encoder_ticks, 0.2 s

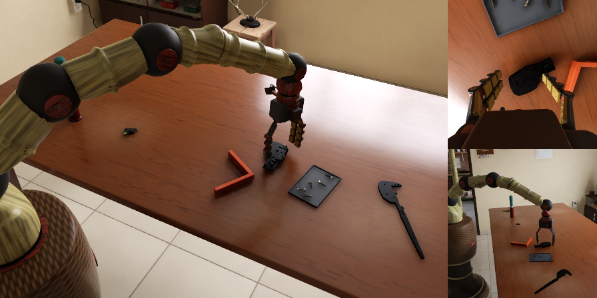R joints 0 54 18 46 0 62 87, 828 -3 40, 0 0 -100, -100 -5 0, 97. Torso joints 148. Base. Camera 123 -770 901, 41 64 -65, 84 -54 0
2052,2662,2251,2571,2048,2753,3034,97,148,0,0,2048

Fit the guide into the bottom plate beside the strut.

2055,2667,2249,2568,2048,2754,3093,97,148,0,0,2048
